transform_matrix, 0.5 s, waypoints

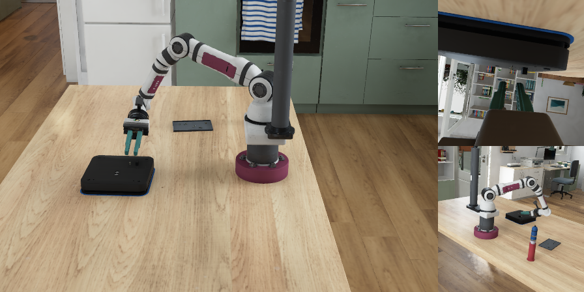R 414 19 77, 3 95 -31, -100 1 -6, 16. Camera 144 1802 893, 0 -91 -41, -100 0 1
matrix: 0.048 -0.998 0.031 0.414 -0.313 0.014 0.950 0.019 -0.949 -0.056 -0.312 0.077; gripper: 0.016

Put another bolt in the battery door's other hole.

matrix: 0.521 -0.854 0.000 0.382 -0.497 -0.304 0.813 -0.068 -0.694 -0.423 -0.583 0.077; gripper: 0.012
